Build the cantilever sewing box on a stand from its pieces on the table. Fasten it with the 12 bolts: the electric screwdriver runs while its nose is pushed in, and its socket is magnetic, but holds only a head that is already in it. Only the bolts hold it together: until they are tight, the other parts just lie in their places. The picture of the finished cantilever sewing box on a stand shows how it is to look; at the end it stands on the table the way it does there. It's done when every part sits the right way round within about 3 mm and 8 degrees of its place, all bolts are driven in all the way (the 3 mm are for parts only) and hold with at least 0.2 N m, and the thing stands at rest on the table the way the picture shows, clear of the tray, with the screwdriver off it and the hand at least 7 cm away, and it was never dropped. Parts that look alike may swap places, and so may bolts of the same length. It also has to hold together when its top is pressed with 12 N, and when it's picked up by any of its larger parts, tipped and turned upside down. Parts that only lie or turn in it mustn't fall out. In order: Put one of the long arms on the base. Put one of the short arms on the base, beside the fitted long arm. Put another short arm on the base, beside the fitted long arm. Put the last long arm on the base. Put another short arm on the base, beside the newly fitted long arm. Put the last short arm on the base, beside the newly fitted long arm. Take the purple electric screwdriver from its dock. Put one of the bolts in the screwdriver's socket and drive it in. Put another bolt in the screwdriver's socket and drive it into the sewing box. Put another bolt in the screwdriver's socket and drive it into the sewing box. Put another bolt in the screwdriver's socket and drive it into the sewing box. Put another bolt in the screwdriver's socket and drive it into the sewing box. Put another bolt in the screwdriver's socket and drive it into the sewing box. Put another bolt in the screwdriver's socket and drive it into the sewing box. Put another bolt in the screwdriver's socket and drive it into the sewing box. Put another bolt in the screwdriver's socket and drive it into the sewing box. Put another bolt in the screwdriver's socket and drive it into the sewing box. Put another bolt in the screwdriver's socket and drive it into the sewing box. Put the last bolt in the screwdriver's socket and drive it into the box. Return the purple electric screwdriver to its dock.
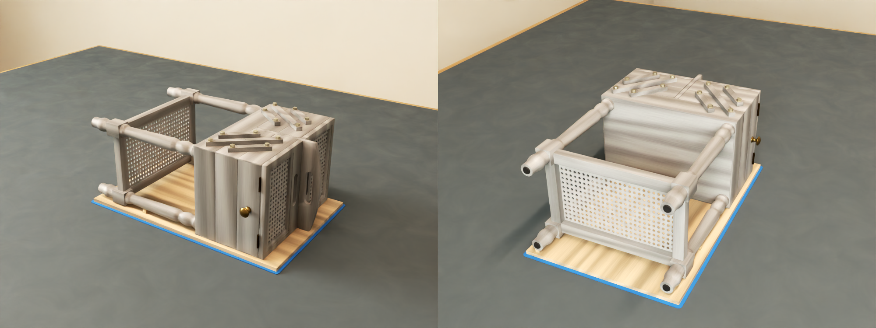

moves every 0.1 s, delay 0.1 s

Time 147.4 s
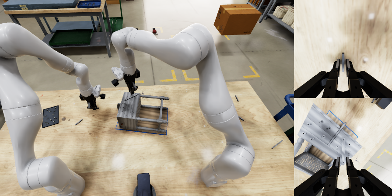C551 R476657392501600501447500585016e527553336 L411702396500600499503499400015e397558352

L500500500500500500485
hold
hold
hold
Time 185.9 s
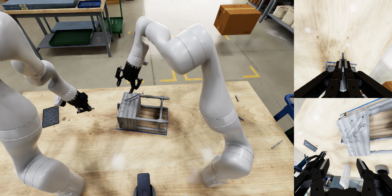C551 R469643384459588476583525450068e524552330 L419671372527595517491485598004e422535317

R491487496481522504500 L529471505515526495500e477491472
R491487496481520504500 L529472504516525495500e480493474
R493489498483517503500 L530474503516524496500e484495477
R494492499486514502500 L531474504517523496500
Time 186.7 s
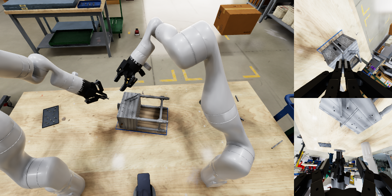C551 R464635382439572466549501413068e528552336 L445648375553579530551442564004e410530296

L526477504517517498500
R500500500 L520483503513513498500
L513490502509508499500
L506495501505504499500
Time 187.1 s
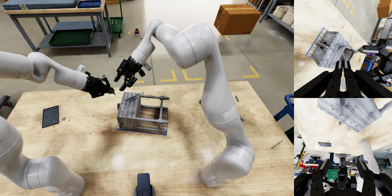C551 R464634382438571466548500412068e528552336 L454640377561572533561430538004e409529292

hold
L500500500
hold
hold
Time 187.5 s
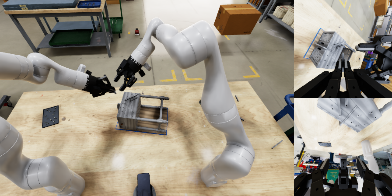C551 R464634382438571466548500412068e528552336 L455639377562570534561429534004e409529292

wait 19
R499501499
R497503497500500500494
R494505495
R493507494
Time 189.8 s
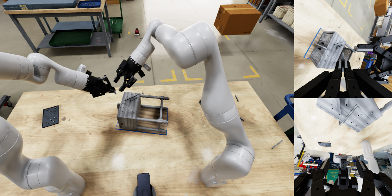C551 R463635381438571466548500412061e528552336 L455639377562570534561429534004e409529292

R493508495499501499500
R494507496
R496505497
R497503498
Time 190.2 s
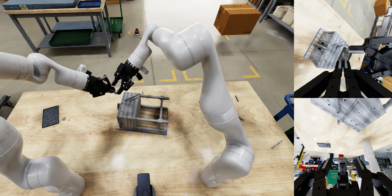C551 R460638379438571466548499412062e526553335 L455639377562570534561429534004e409529292

R497502498
hold
R499501499
R499501500
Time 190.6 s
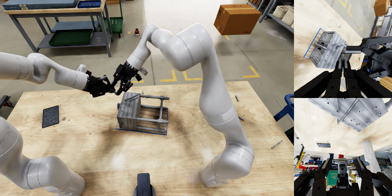C551 R459639378438571466547499412062e526553335 L455639377562570534561429534004e409529292

hold
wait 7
R500500500500500500481
hold
hold
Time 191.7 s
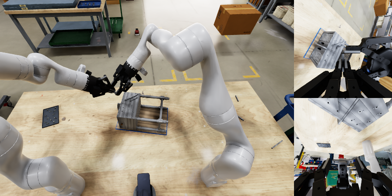C551 R459639378438571466547499412062e525553335 L455639377562570534561429534004e409529292

hold
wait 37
L500500501500500500514
L500500501500500500510
hold
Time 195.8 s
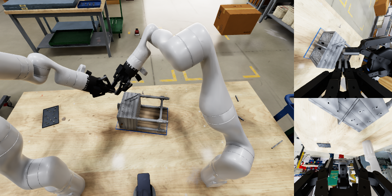C551 R459639379438571466547499412052e525553335 L455639376563570534561429534004e409529292

R500500499
hold
L499499498
L497497497
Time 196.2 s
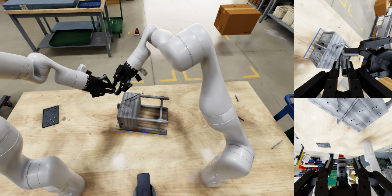C551 R459639378438571466548499412052e525553335 L455639377562570534561429534016e409529292

L494493497
L492490496
R501499501501499500500 L486487494
R502498502 L480486493
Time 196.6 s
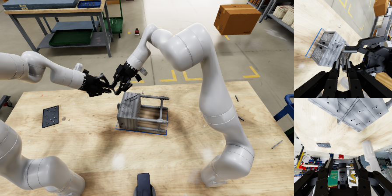C551 R459639378438571466548499412052e525553335 L452636375562570534561429534016e410529289

R505499504504496500500 L471489494
R507502506509492499500 L464494496
R508505508514486498500 L457499498
R508508509519481497500e493502495 L453501498
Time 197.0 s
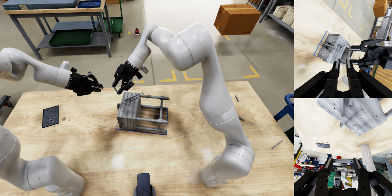C551 R461639380442574467555507417052e526553335 L439631373562570535561429534016e410529285

R508513510522477496500 L451503498
R508516510523475495500 L451504499
R509517512522473494500 L455504499
R509517512521472494500 L462502500
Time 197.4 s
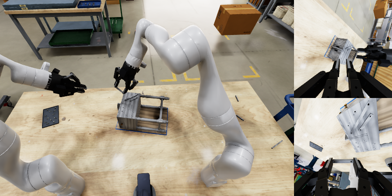C551 R465645385456586475580525446052e523554333 L419632372562570535561429534016e406529291

R509517512519471493500 L473501501
R508517511518470492500e485508493 L481502502
R508517510516469491500 L490501501
R509517510515469490500
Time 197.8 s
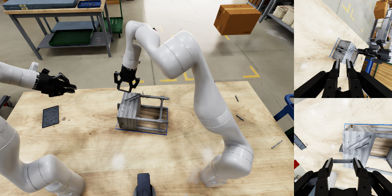C551 R468652390475596485597525493052e518557332 L408633372563570534561429534016e402530297

R509517511513470490500
R507517511512471490500
R506518509509475491500
R504517507506481493500
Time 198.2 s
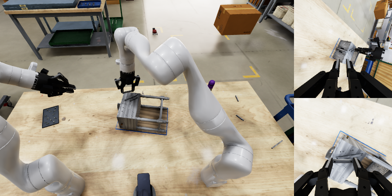C551 R472659395493600496592508539052e513560330 L408633372563570534561429534016e401531298

R504515505504488495500
R502513502502494497500
R500508500
R500505499
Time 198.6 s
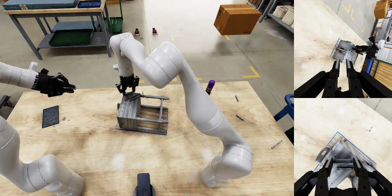C551 R473665397500600500585500553052e510563330 L408633372563570534561429534016e401531298

R500502500
R500500500
hold
R500500500
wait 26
R500502500
R500503500
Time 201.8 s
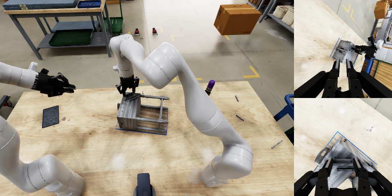C551 R473666396500600500585500553052e509564330 L408633372563570534561429534016e401531298

R500504500
R500504500
R500504500
R500504500500501501500
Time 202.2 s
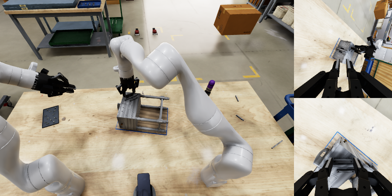C551 R473667397500600500585500553052e509564330 L408633372563570534561429534016e401531298

R499503500
R499503500
R500503500
R501504500
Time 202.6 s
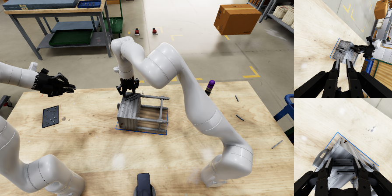C551 R472669397499600500585501552052e509564330 L408633372563570534561429534016e401531298

Re497503499
R502504500
hold
hold
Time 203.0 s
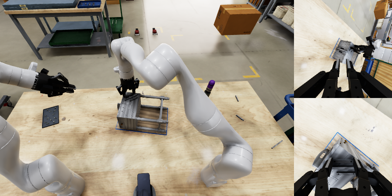C551 R472669397499600500585501552052e508565330 L408633372563570534561429534016e401531298

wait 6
R502503500
R502500500
R502499500
R502498500
R502499500
R501500500
R501502500
R501504500
R501505499
hold
hold
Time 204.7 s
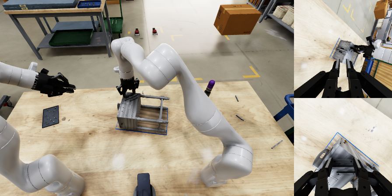C551 R472669397499600500585501552052e508565330 L408633372562570534561429534016e401531298

hold
hold
hold
hold
hold
hold
R501504499
R502502499
R502499499
hold
hold
R502500499
R502502499
R502503499
R502505499
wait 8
R502504499
R502501499
R503498500
hold
hold
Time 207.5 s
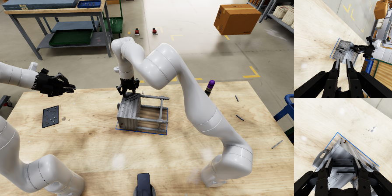C551 R472669397499600500585501552052e509564330 L408633372563570534561429534016e401531298

R502500500
R502501500
R502503500
R502504499
R502504499
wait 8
R502502499
R501499499
hold
hold
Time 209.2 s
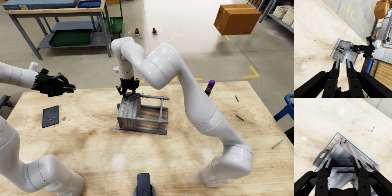C551 R472669397499600500585501552052e509564330 L408633372563570534561429534016e401531298

hold
R501501499
R501503500
R501505500
R501505500
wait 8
R501504500
R501501499
R501498499
hold
R501499499
R501500499
R501502499
R501504499
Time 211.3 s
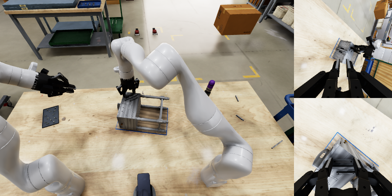C551 R472669397499600500585501552052e509564330 L408633372563570534561429534016e401531298

R502504499
R502504499
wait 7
R502503499
R502501500
R502499500
hold
hold
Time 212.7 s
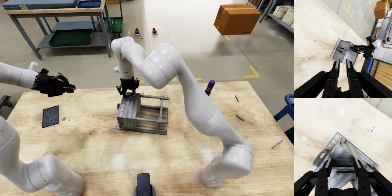C551 R472669397499600500585501552052e509564330 L408633372563570534561429534016e401531298

R501501500
R501503499
R501505499
hold
hold
hold
hold
hold
hold
hold
hold
hold
hold
hold
hold
hold
hold
hold
hold
hold
R502505499
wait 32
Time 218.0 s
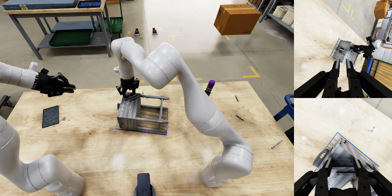C551 R472669397499600501585501552052e509564330 L408633372562570534561429534016e401531298

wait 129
R502505499499500499515
R502505499499500499509
hold
hold
hold
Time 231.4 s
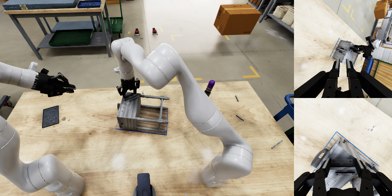C551 R473670397500600500585500552062e508565330 L408633372562570534561429534016e401531298

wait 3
R499500500
R499496500
R500490500
R501483501
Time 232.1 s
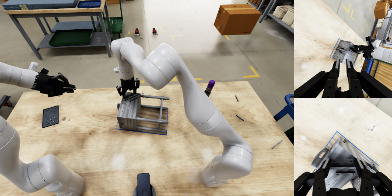C551 R473669396500600500585500552061e508565330 L408633372563570534561429534016e401531298

R504479501500502501463
R509479499500506500500e505491493
R519482497500512500500
R529489492500518500500
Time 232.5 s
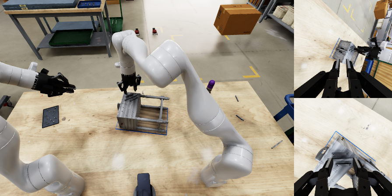C551 R476660396499600500588501547040e511561329 L408633372563570534561429534016e401531298

R539494491500524500500
R544495489500528500500
R548496491500530500500
R549498491499530500500e513486486
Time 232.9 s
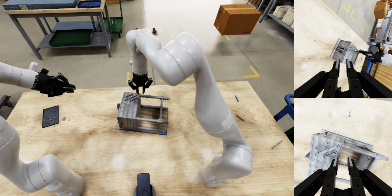C551 R493658392499600501599501512024e517553322 L408633372563570534561429534016e401531298

R549499491499530499500
R550499489500530499500
R548500488500530500500
R549501489500530500500
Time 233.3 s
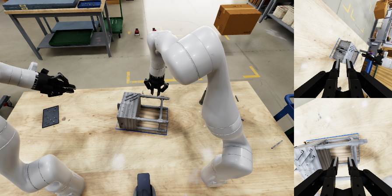C551 R514657388498600500595502467024e524547316 L408633372563570534561429534016e401531298

R549502489499530499500
R548501488499530499500e508494493
R548501488499530499500
R548502490500530499500
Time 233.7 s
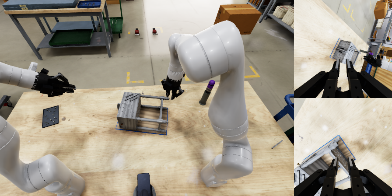C551 R535658383498600500571501429024e530543313 L408633372563570534561429534016e401531298

R550501491500530499500
R551499490499530499500
R551498490499530499500e506498505
R550498490500530500500
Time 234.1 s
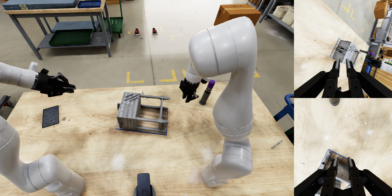C551 R556658378499600500533500406024e534540313 L408633372563570534561429534016e401531298

R549499489500531500500
R549499489499531499500e502503514
R548499488499530499500
R550499488499530499500
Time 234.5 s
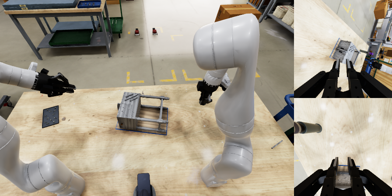C551 R577657373499600500488500401024e537540316 L408633372563570534561429534016e401531298

R551499489499530500500
R550501490499530500500
R550501490500530499500
R550501490500530499500e513511536
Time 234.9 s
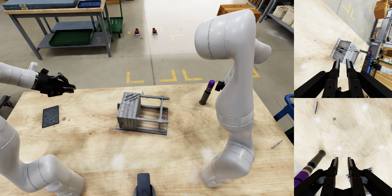C551 R598657368499600500446499416024e541541327 L408633372562570534561429534016e401531298

R550500489500531500500
R549500488499531500500
R549500487499530499500
R548501489500530499500
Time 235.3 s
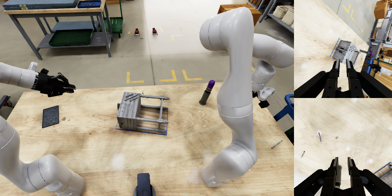C551 R619657363499600500414499448024e549546342 L408633372562570534561429534016e401531298

R548503490500530500500
R546506490500530500500
R544511490500530500500
R544517491500530499500
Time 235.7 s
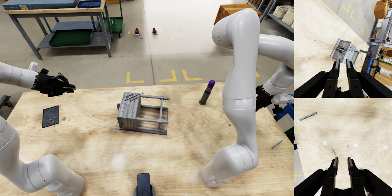C551 R639659359499600500400499491024e564552357 L408633372563570534561429534016e401531298

R544522490500531499500
R544524489501531500500e546531529
R543525489501530500500
R543525491500530499500
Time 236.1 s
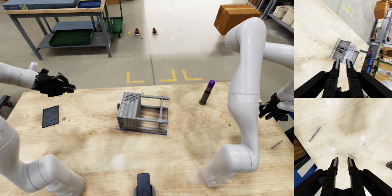C551 R658669354499600500407499536024e582564370 L408633372563570534561429534016e401531298

R543525492500530499500
R544525491501530499500
R542525490501528500500
R536525491501525500500
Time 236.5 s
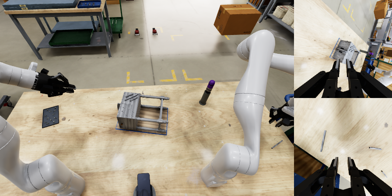C551 R676680351500600500431500573024e603578377 L408633372563570534561429534016e401531298

R527523493501519499500e529527504
R518521496500512499500
R510517498500507499500
R504512500
